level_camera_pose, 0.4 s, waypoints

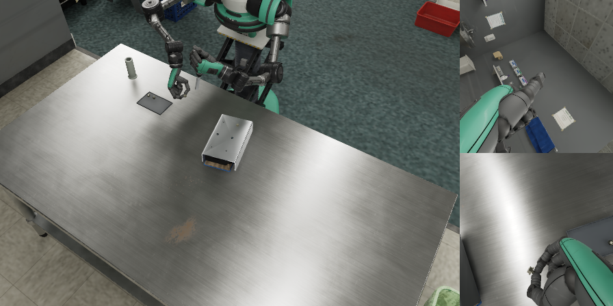R -202 1242 1349, 64 69 -33, -77 54 -35, 0, tips 19 40 105, 19 54 106, 7 45 62, -10 43 56, -22 42 51. L -137 937 1306, -50 -41 76, 77 20 61, 0, tips 67 -95 80, 21 -43 77, 5 -41 75, -11 -38 72, -27 -40 72. Base. Camera 1349, 0 77 63, 100 1 0
R449810587564569467423554465000t500500500i500500500m500500500r500500500l500500500 L466734577450459576577520561000t500500500i500500500m500500500r500500500l500500500 B500500500

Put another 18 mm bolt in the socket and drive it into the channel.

R457805582586538466449556434000t501512493i503488491r500499500 L466734577450460576577520561000t496499500i500500497m500499496r500499496l500500498
